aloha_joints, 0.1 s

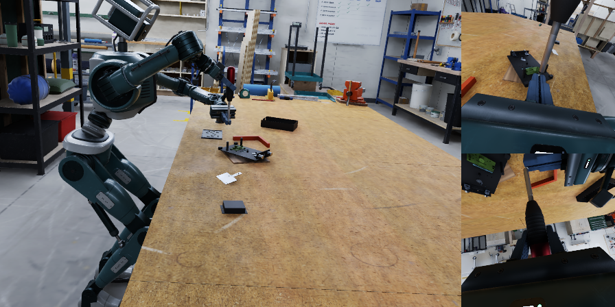R joints 122 15 -98 113 -115 78 -86, 476 37 259, 78 13 -61, -17 99 0, 34. L joints 59 55 -74 110 -48 24 -66, 468 48 105, 25 -94 -24, -97 -26 -1, 2. Torso joints 259. Base. Camera 434 -1713 511, 3 95 -30, 100 -1 6
[1.027, 0.954, -1.284, 1.914, -0.834, 0.423, -1.143, 0.02, 2.122, 0.255, -1.712, 1.966, -2.008, 1.362, -1.496, 0.31, 0.259, 0.000, 0.000, 0.000]

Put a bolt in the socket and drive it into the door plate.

[1.027, 0.954, -1.285, 1.914, -0.835, 0.423, -1.144, 0.00, 2.124, 0.256, -1.711, 1.966, -2.008, 1.364, -1.496, 0.00, 0.259, 0.000, 0.000, 0.000]
